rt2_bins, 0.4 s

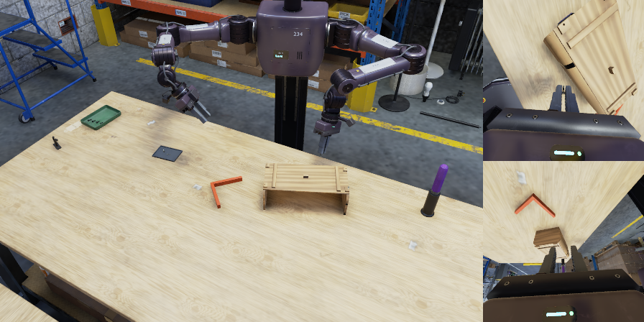R 484 -289 266, 6 64 -76, -100 9 0, 29. L 472 168 139, 33 -13 -94, 74 -58 34, 6. Base. Camera 1763 127 1189, -74 -16 -65, -18 98 -4

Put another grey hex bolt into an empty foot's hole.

0 128 128 128 128 128 128 188 132 134 130 118 136 138 255 128 128 128
